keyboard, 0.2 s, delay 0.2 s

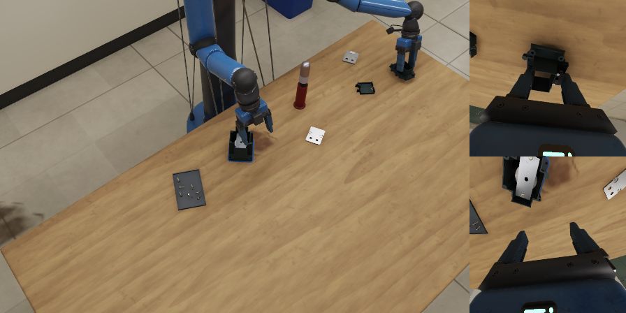R 67 1193 947, 20 97 -15, 87 -11 48, 84. L 693 1319 1399, 7 93 -36, 85 14 51, 57. Base. Camera 1359, -1 81 58, 100 1 0

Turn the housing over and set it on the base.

R> d39 r17 w15 i7 l10 z3 L> a16 r24 s17 k5 q1 x10
